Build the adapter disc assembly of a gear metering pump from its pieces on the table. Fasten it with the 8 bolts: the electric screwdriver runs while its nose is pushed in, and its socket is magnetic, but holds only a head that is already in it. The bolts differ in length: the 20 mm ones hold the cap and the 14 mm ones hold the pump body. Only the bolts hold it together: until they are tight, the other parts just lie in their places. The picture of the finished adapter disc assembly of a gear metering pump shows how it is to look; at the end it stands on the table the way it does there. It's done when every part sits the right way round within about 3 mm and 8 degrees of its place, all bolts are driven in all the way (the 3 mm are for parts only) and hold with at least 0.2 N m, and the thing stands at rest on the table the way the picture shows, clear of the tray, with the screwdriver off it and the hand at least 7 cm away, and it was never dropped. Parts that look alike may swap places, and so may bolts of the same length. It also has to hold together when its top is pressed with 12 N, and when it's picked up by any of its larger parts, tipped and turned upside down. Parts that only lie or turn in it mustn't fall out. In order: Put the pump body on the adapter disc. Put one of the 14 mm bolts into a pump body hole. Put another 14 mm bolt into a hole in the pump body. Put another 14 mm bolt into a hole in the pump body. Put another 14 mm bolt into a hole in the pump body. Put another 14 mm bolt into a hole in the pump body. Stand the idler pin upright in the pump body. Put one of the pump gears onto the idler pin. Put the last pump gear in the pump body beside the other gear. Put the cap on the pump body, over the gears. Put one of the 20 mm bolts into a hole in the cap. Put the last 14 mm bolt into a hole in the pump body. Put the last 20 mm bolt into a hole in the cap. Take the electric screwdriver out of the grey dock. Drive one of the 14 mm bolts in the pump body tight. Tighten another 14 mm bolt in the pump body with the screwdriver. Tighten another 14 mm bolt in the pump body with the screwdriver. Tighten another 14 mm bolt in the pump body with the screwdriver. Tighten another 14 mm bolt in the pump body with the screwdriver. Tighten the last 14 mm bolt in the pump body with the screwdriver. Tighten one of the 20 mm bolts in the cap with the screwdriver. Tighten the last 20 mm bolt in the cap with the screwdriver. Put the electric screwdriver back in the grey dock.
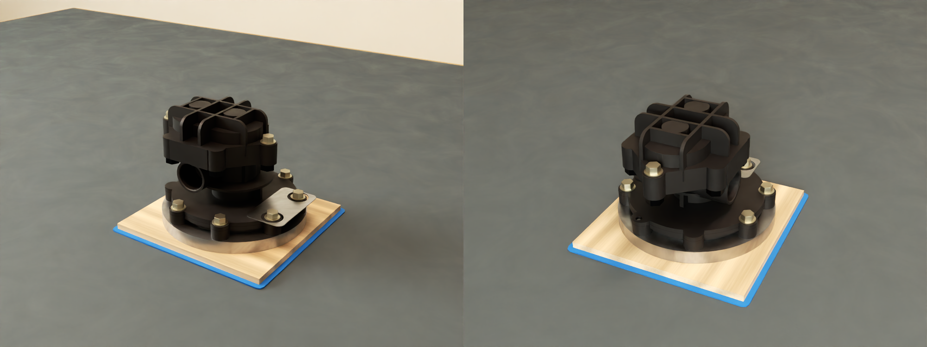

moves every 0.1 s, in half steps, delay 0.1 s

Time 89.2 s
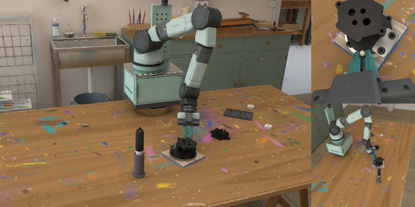C523 R539686582498579439400503508011e553559626

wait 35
R500500500500500500515
R500500500500500500506
hold
hold
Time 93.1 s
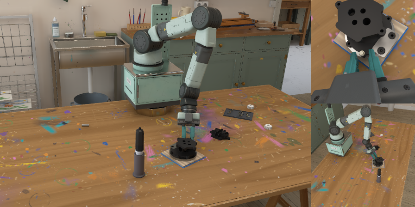C523 R539686582498579439400503508025e553559626

hold
hold
R500498502
R500494504
